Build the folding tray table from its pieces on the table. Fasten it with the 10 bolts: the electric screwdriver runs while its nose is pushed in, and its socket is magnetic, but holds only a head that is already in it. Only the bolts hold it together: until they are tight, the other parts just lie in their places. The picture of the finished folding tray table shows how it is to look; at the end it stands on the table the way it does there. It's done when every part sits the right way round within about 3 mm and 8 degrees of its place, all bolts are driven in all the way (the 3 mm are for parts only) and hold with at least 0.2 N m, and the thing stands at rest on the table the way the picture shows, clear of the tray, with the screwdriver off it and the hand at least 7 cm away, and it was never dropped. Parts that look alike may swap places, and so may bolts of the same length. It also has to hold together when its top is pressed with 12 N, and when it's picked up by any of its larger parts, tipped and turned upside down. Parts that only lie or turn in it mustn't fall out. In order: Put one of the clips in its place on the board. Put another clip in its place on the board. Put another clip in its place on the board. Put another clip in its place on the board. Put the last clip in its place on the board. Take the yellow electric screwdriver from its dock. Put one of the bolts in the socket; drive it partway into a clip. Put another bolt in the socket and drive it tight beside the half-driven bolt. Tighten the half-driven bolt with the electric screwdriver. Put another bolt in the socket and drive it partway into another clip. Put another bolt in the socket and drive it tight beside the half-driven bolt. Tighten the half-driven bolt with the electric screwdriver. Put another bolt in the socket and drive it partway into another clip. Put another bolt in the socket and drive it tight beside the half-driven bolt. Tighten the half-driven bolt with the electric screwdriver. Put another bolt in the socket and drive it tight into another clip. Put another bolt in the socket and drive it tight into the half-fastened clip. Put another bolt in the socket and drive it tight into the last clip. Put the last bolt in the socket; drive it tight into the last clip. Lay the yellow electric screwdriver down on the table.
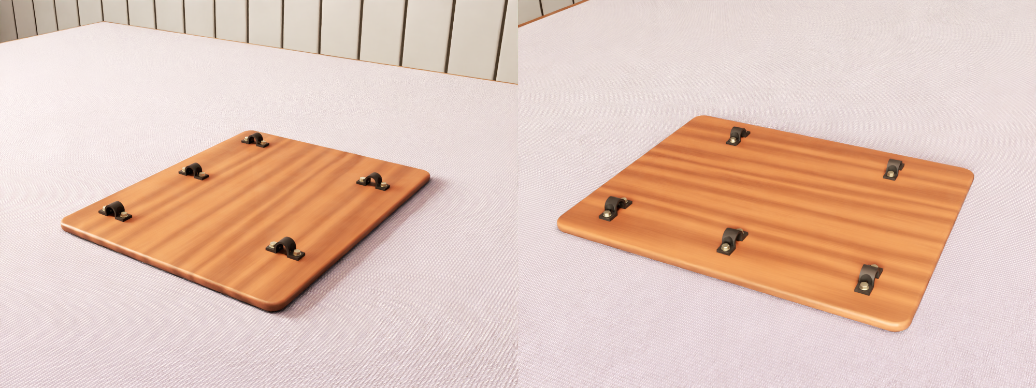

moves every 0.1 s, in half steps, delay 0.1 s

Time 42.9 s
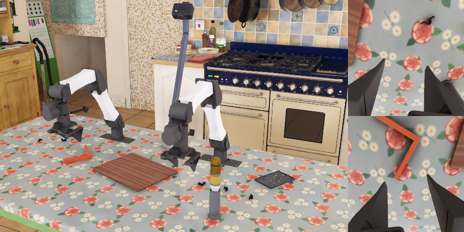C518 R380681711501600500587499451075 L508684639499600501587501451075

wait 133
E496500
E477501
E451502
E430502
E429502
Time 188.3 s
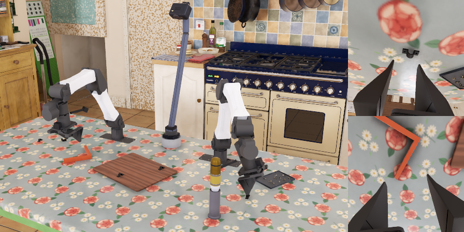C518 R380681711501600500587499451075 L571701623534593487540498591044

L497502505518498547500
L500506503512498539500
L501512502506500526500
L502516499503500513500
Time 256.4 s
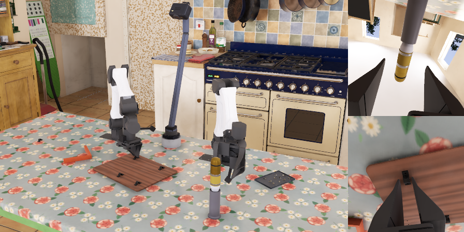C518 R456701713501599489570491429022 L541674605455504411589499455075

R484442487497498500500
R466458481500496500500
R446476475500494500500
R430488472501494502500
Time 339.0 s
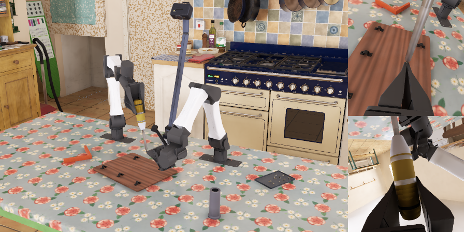C518 R464632685543525413590489541037 L466682680434547558565498576001

R497592515530498513500 L485406502515500540500
R497568511522498511500 L487422501511500533500
R497530504509500504500 L490444499507500521500
R499490498497500499500 L495466498505500513500
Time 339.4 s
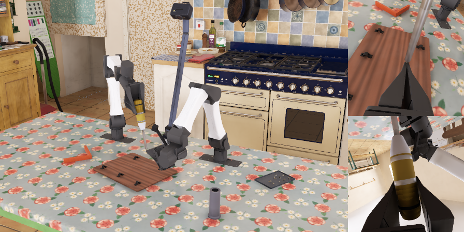C518 R464632686543525413590488542037 L466682681433545559565499576001

R501452497483500494500 L497484499501500506500
R501438497480500493500 L498492501500500504500
R499438498479500491500
hold
hold
hold
hold
hold
hold
hold
hold
hold
hold
hold
hold
hold
hold
hold
hold
hold
hold
hold
hold
hold
hold
hold
hold
hold
hold
hold
hold
hold
hold
hold
hold
hold
hold
hold
hold
hold
hold
hold
hold
hold
hold
hold
hold
hold
hold
hold
hold
hold
hold
hold
hold
hold
hold
hold
hold
hold
hold
hold
hold
hold
hold
hold
hold
hold
hold
hold
hold
hold
hold
hold
hold
hold
hold
hold
hold
hold
hold
hold
hold
hold
hold
hold
hold
hold
hold
hold
hold
hold
hold
hold
hold
hold
hold
hold
hold
hold
R501438497
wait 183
L497492499500500504514
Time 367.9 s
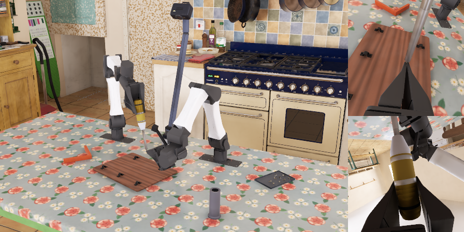C518 R464632685543524413590489541036 L467682680433546558565498576001

L497492499500500504509
hold
hold
hold
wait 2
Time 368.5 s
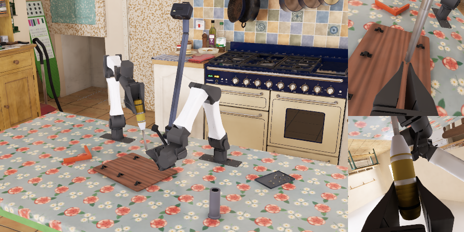C518 R464632685543524413590489541036 L467682680433546558565499576010

hold
hold
hold
hold
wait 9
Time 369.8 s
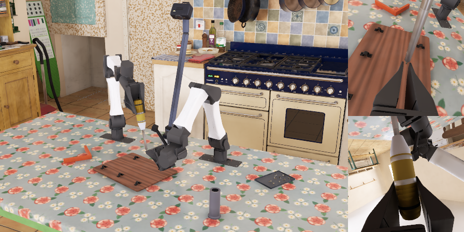C518 R464632685543524413590489541036 L467682680433546558565499576010

hold
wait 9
L499494498
R503432496 L505504493501500502500
R503426496476500490500 L511514487
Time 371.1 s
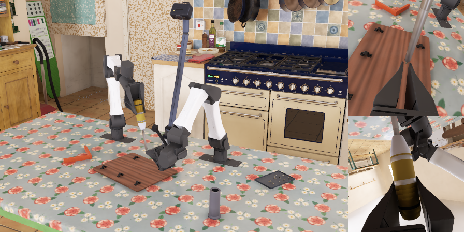C518 R464632685543524413590489541036 L467682680433546558565499576010

R502418495 L521520481495502503500
R502414495474500490500 L529518482486508508504
R501412493 L531502494469520518500
R503410494 L530492508454530528508
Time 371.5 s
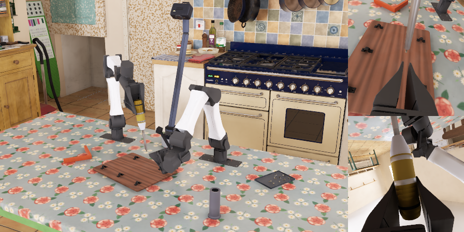C518 R464632685543525413590489541036 L472685678434548558570511571014

R503408494 L533496525448538534500
R501408493 L534500536448542534503
L537504532448542534500
R502414492 L538506531448544534504
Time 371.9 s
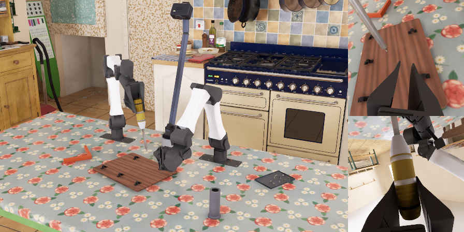C518 R464631686543525413590489541036 L477685683437552558578544545021

R507416492 L538510527447546537500
R516420491474498491500 L537514525449546536504
R534432483475496493500 L536516519448546534500
R558446476477494497500 L536512514450548533504
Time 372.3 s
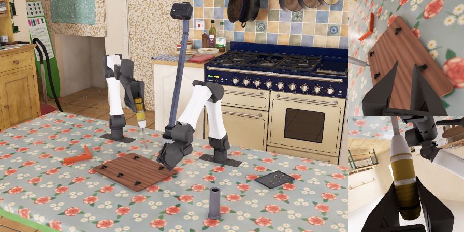C518 R465630685543524413590490542036 L483688686440556557569572501029

R577460473478492498500 L533508509448548534500
R582466474481490499500 L531504506450548533503
R580468475480490497500 L527498499449550536500
R571468476480492497500 L523494492449552536504
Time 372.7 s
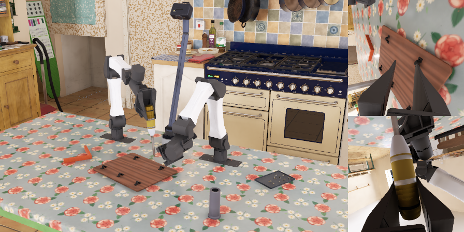C518 R478639683546532417588494547036 L489690687443562555543579456036

R551476480481494495500 L520492486450552533500
R532478484480498493500 L517494486450552533504
R519468485478500489500 L517498486450552533500
R513462483 L515502487452552534504
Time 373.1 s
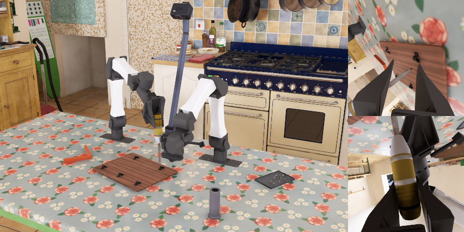C518 R485648683547536420587497550036 L493690684447566553504564423044

L517508490455554530500
R511450482 L518514495457556529504
L511518491457556529500
L506520485457556529503
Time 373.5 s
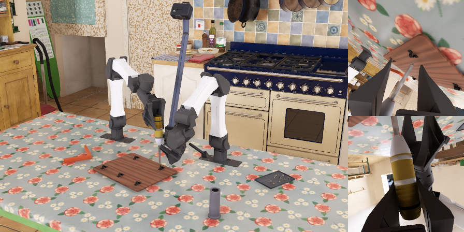C518 R485650683548536420587496550036 L495692681450571550462534414052

L503522485458554528500
L502526487463546523500
L502536492475534516500
L502542495486520508500
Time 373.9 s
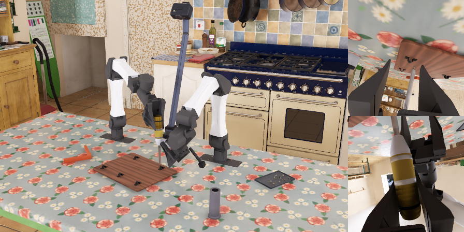C518 R485650683548536420587496550036 L495697678454574548432505427055

L501538497
L502532499497504499500
L502522499
L503516501
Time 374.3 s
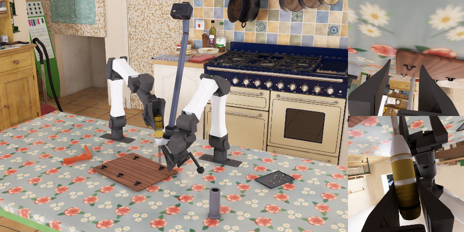C518 R485650683548536420587496550036 L495702678454575548428500431055

hold
hold
hold
hold
hold
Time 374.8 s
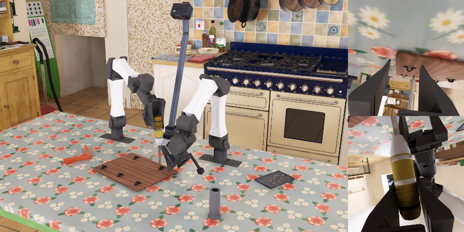C518 R485650683548536420587496550036 L495703678454575548428500431055

hold
L502508499499502498500
L502508499501502497500
hold
L499508498501502497500
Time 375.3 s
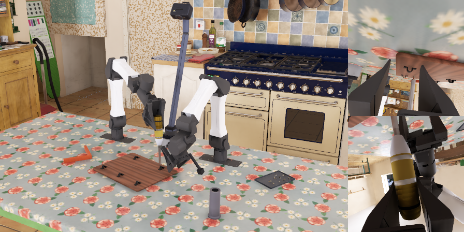C518 R485650683548536420587496550036 L495703678454574549428502431055

L499508498
L499508498501500497500
L503510498501500497500
L509514500501500493500
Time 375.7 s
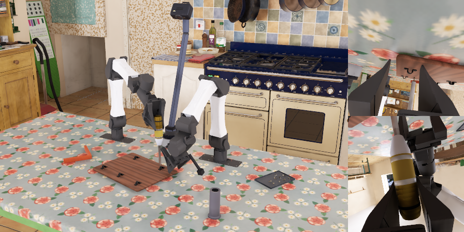C518 R485650683548536420587496550036 L496704679455574550428503430055

L513516502501500490500
L517520502502500487500
L518522504
hold
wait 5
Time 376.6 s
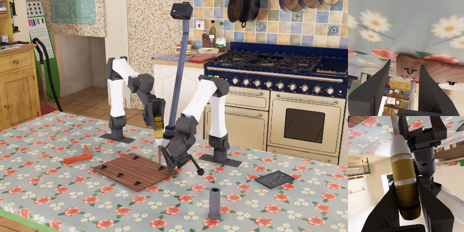C518 R485650683548536420587496550036 L496704678455574550428503430055

hold
hold
hold
hold
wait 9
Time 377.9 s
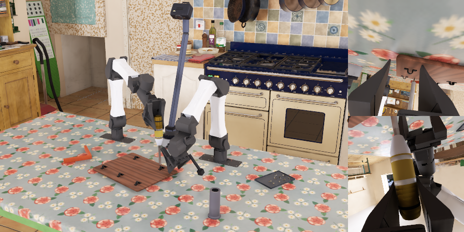C518 R485650683548536420587496550036 L496704678455574550428503430055

hold
hold
hold
hold
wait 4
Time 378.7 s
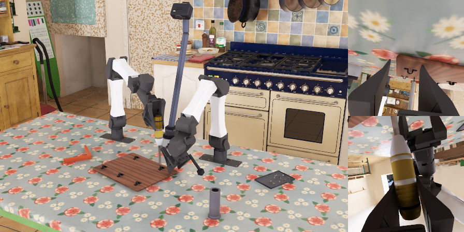C518 R485650683548536420587496550036 L496704678455574550428503430055

hold
hold
hold
hold
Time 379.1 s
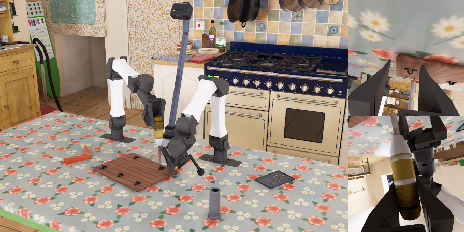C518 R485650683548536420587496550036 L496704678455574550428503430055

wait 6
R510444481
R510448481481500490500
R513452481482500492500
R511454482484500493500
R508452482
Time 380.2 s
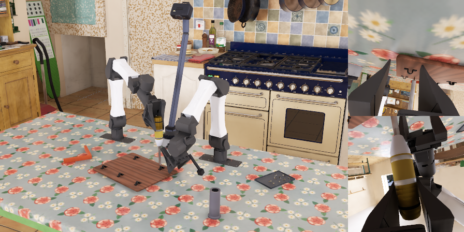C518 R485651683547537420587497550036 L496704678455574550428503430055

hold
hold
hold
hold
hold
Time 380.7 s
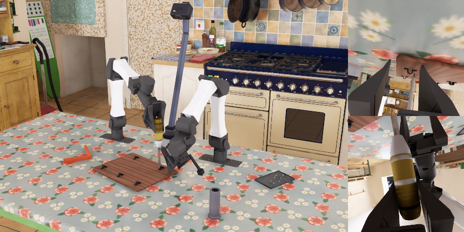C518 R485653683547539421587497550036 L496704678455574550428503430055

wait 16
R511438482
R510434481478500489500
R508430482
R511426482477500488500
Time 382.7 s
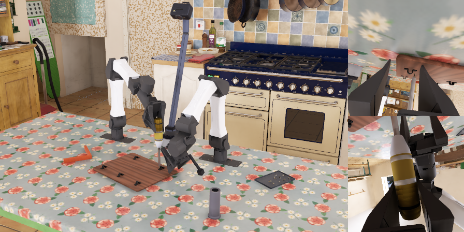C518 R485653683547539421587497550036 L496704678455574550428503430055

R508428482
R513436481479500487500
R514440480481500487500
R512442480
R514444480
R513446479
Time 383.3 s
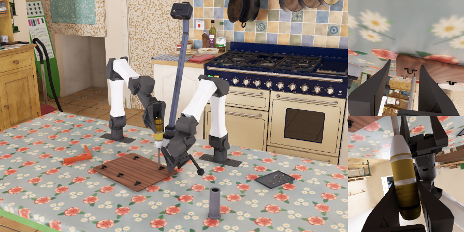C518 R485653683547539421587497550036 L496704679455574550428503430055

R513448479482500489500
R512446477
R513446479
R516446479482500489500
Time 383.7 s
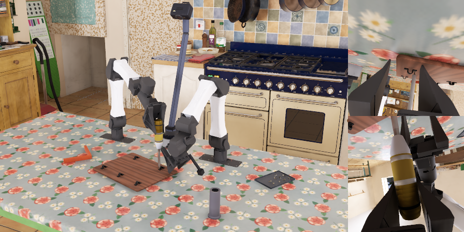C518 R485654682547540421587497550036 L496704678455574550428503430055

R512450477
R512454477
R516456479485500490500
R513460479
